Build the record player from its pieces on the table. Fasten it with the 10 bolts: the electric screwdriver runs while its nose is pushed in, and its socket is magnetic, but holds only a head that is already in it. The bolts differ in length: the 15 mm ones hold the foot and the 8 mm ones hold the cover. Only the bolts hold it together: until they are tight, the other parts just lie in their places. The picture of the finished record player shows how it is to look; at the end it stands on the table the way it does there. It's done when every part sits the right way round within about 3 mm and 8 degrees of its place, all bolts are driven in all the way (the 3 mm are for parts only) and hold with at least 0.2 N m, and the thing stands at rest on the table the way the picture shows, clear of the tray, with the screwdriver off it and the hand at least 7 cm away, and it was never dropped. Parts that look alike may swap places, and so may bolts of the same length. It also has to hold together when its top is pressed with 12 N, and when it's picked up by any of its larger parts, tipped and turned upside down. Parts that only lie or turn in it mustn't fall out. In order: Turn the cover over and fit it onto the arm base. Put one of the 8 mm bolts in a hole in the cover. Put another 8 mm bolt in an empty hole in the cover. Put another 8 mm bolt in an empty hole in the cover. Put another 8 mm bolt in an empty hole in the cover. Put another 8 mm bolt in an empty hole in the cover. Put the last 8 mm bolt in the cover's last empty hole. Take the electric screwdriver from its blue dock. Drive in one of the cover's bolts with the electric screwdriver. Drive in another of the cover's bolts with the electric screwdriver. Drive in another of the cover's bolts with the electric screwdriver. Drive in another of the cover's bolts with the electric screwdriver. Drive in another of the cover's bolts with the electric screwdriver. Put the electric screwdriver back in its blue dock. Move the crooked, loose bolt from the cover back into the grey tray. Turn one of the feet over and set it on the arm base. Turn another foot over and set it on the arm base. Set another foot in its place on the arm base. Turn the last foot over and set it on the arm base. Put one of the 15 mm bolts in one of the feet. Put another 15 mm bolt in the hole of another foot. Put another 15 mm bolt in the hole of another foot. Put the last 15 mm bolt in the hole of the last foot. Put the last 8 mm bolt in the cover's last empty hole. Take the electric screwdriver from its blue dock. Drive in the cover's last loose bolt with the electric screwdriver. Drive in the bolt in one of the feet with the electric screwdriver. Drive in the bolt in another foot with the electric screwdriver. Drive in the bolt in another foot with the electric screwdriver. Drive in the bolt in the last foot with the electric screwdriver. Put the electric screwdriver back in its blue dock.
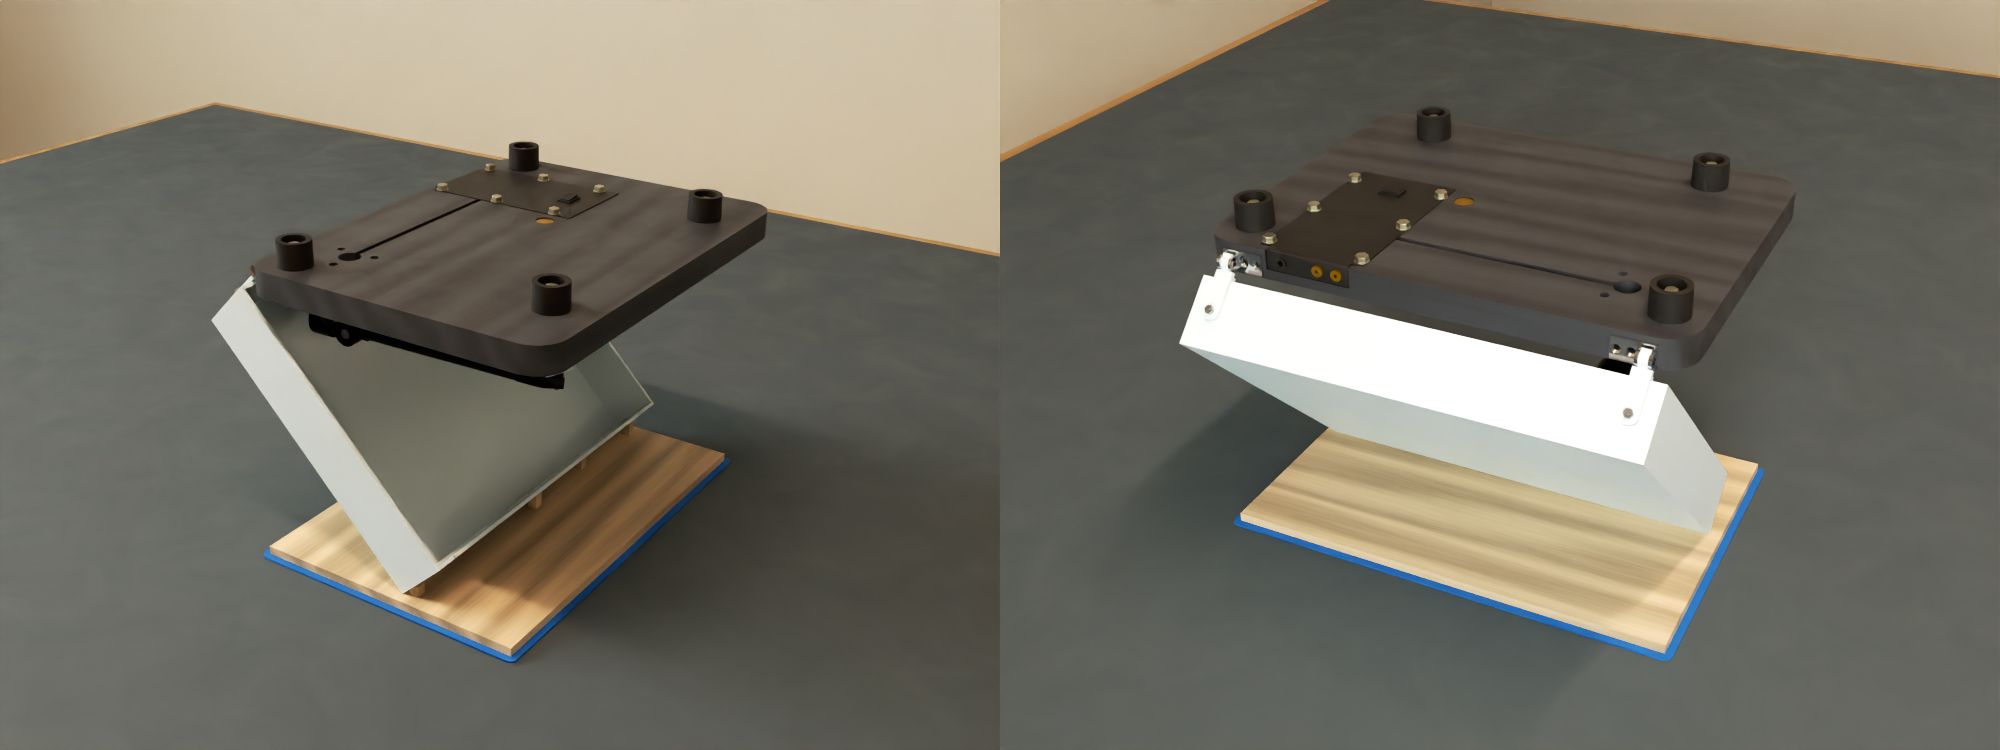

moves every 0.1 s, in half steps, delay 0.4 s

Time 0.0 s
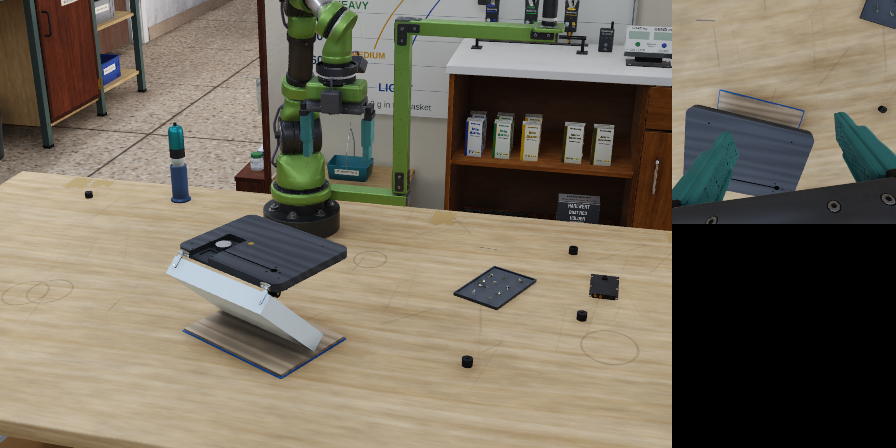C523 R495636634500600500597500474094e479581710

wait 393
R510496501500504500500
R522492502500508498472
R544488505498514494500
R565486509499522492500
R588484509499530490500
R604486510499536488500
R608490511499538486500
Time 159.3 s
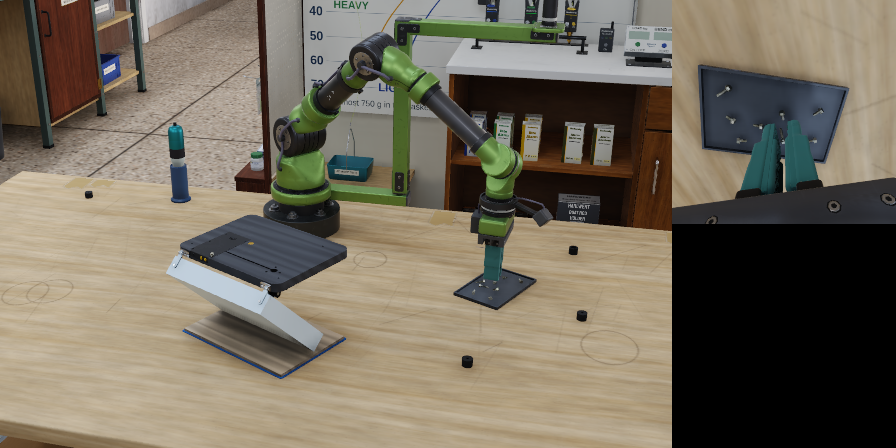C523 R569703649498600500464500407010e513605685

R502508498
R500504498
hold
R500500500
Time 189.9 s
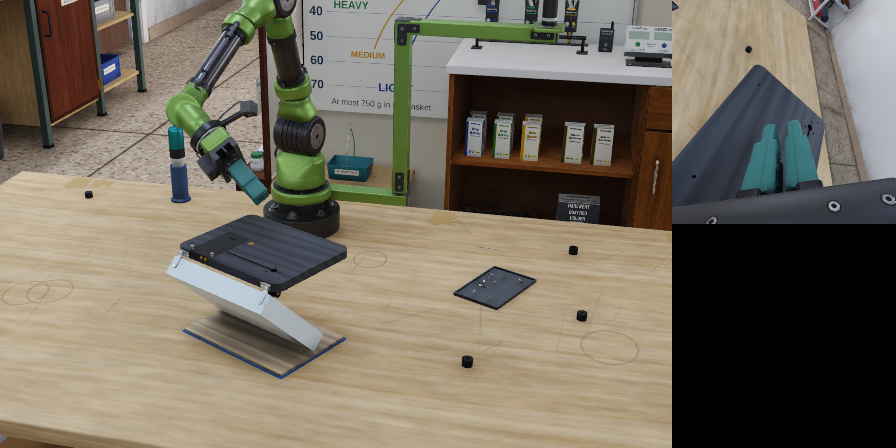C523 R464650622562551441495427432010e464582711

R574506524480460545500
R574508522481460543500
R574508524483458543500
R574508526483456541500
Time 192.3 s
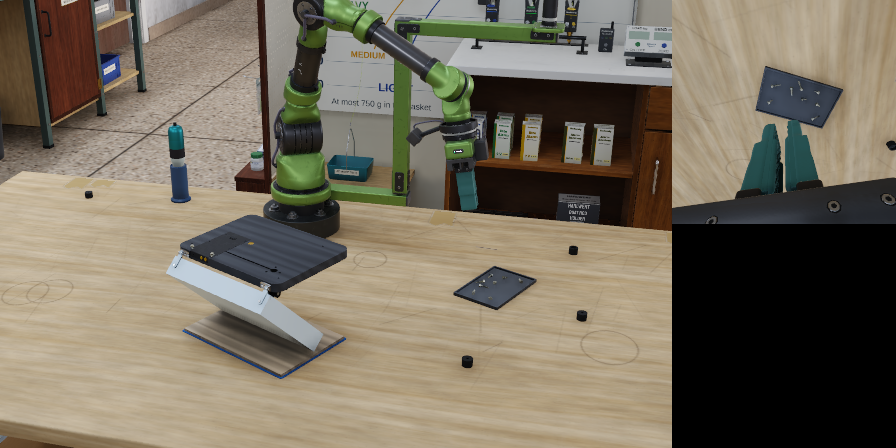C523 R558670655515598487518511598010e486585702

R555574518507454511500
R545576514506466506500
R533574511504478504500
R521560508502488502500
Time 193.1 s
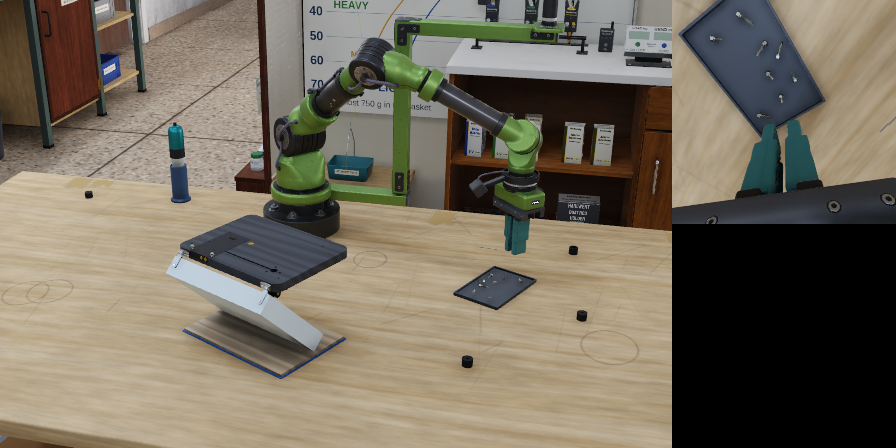C523 R581698664500600500452500588010e512607681

hold
hold
hold
hold
hold
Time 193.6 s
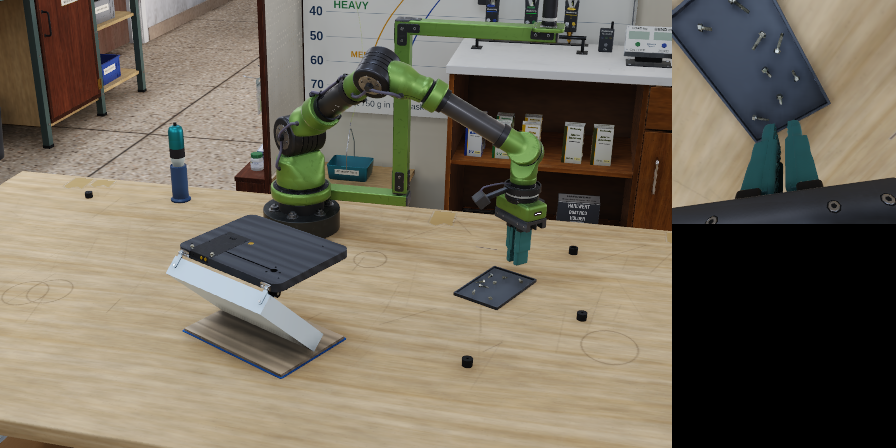C523 R582702664500600500451500587010e514611679

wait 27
R498502500
R492508495
R483514491500502500500
R473524486500504500500
R473526486500504500500
R479524490500504500500
R488518495
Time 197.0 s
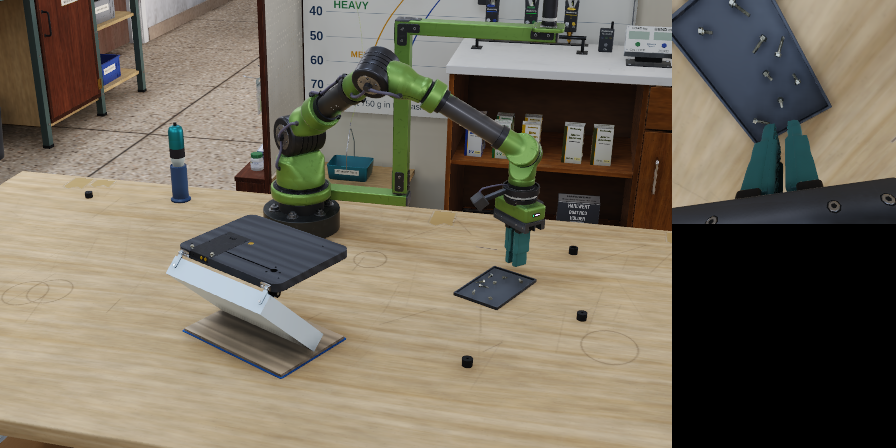C523 R581703663500600500452500588010e513611679

R496512498
R500506498
hold
R500502500
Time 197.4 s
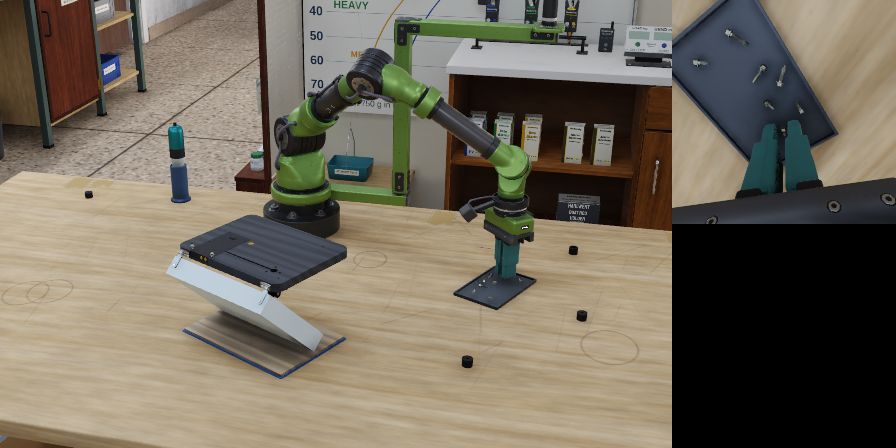C523 R576708661500600500454500589010e511611677

R500500500500500500490
hold
R500500500
hold
hold
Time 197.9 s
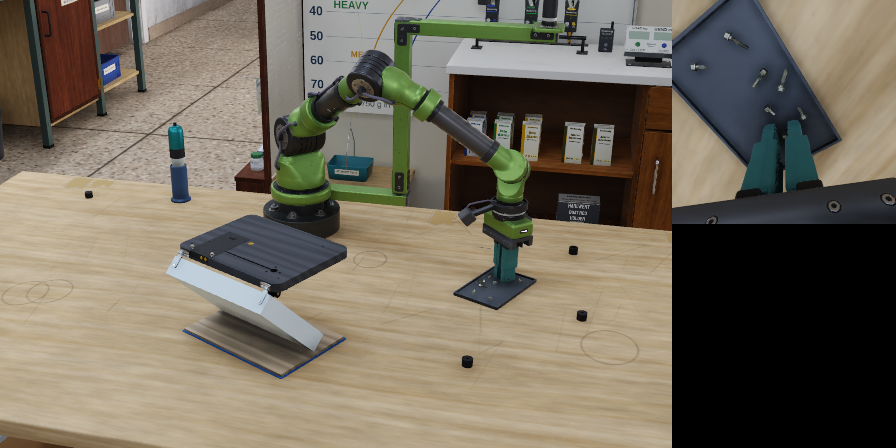C523 R576709661500600500454500589010e511612677

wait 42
R500498500
R500492498
R501484492
R500482478
R501486468
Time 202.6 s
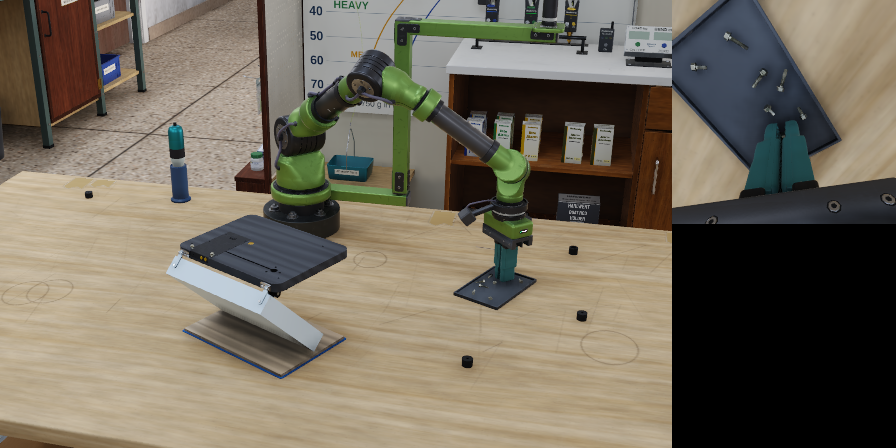C523 R576709661500600500454501589006e511612677

R501498462
R501508466
R500516478
R499518488
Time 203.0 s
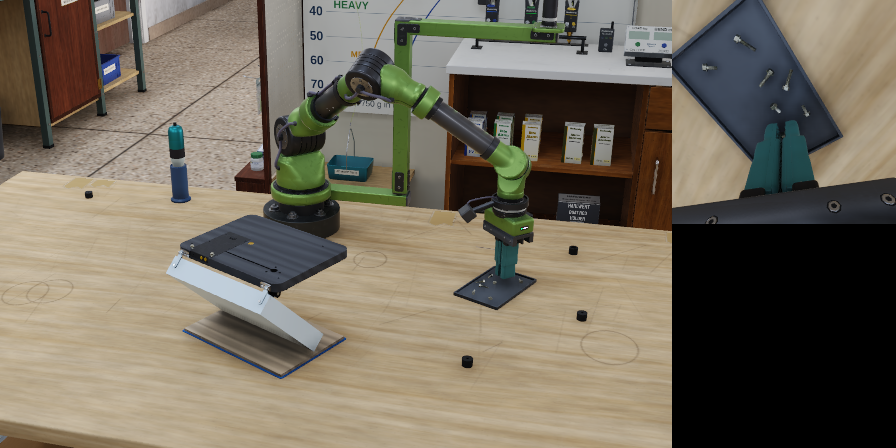C523 R576707659500600500454501589006e510611677

R500512496
R500506498
hold
R500502500500500500515
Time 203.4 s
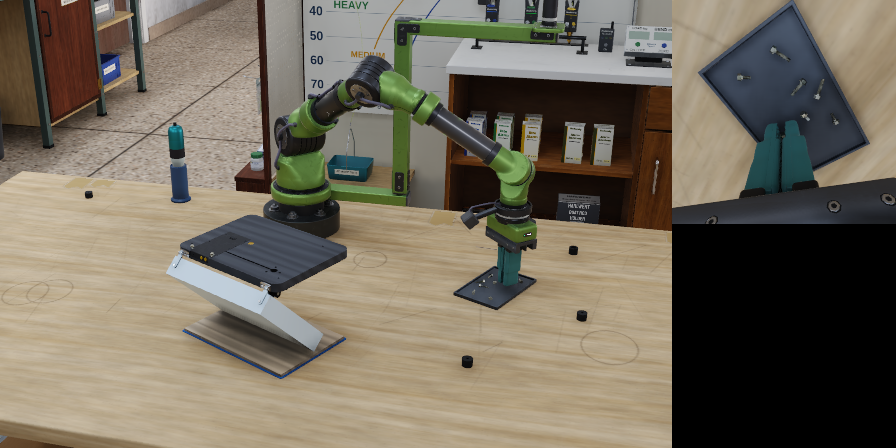C523 R576708652500600500454500589006e511614674

R500502500500500500509
hold
hold
hold
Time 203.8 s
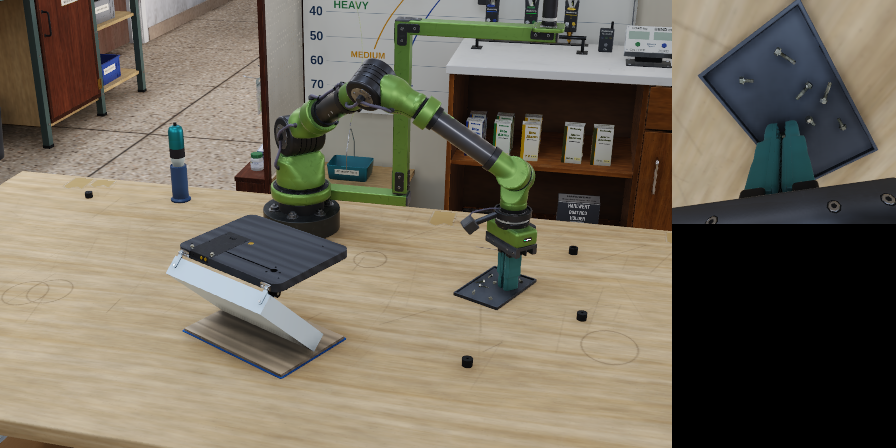C523 R576709651500600500454500589006e511615674

hold
hold
hold
hold
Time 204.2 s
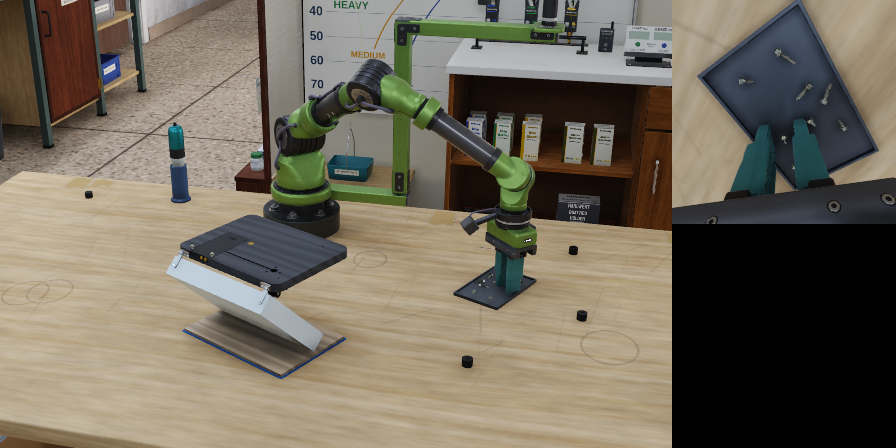C523 R576710651500600500454500589017e511616674

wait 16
R496498498
R491496493
R487498493502498498500
R487500493502496498500
R492502495
hold
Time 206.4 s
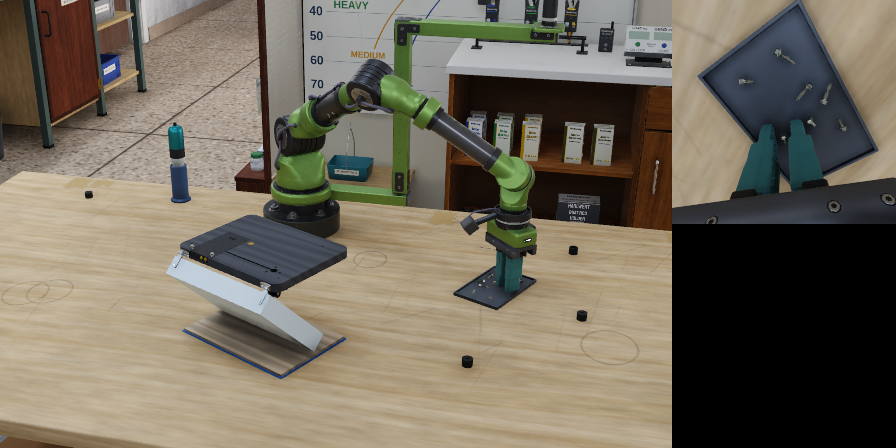C523 R576710651500600500454500589015e511615674

hold
hold
hold
R498500500
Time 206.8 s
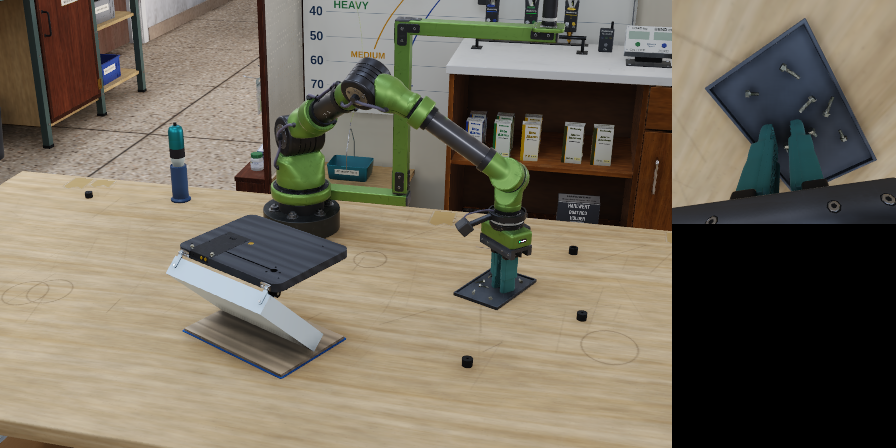C523 R573709650501600500453500588015e508615673

hold
R498502500
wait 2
R500500500500500498485
hold
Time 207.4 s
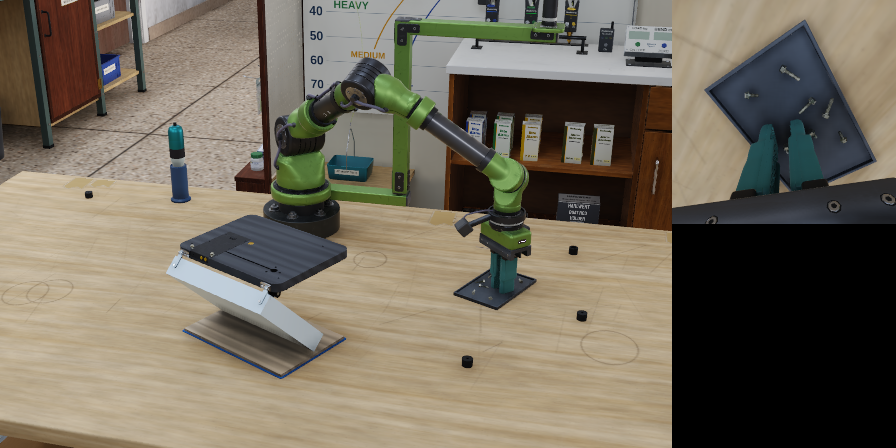C523 R573709650501600500453500588015e508615673

hold
hold
hold
hold
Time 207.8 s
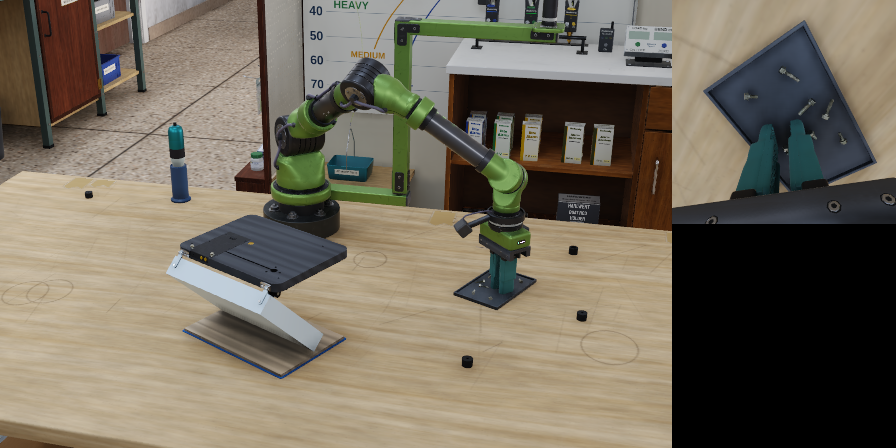C523 R573710650502600501453500588015e508615673

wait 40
R500492500
R498482498
R494462498500500502500
R488442497
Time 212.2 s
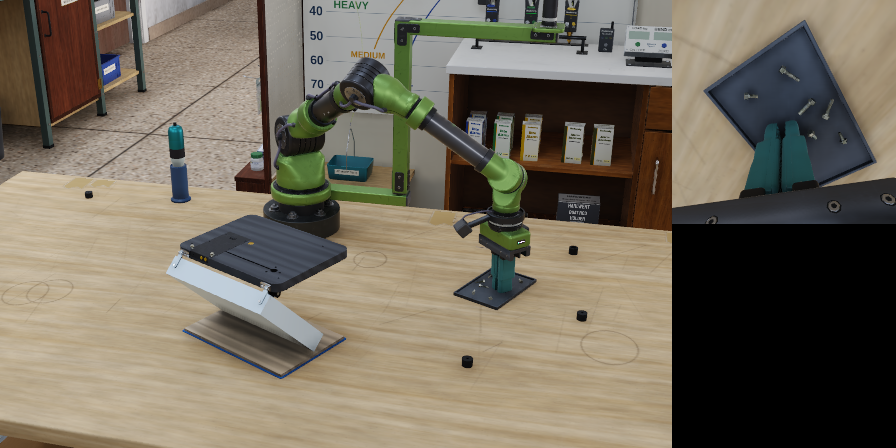C523 R573710650502600501453500588006e508615673

R482422495500500506500
R473408492497502510500
R457406491497502512500
R441410489495502516500
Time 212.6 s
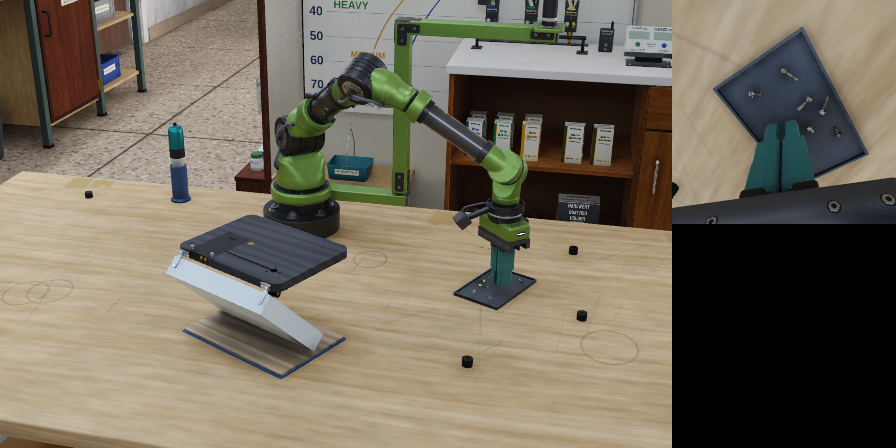C523 R572704649501600500453500588006e507612674

R427418486494504520500
R419424484494504524500
R409434479492504525500
R402444476490504525500
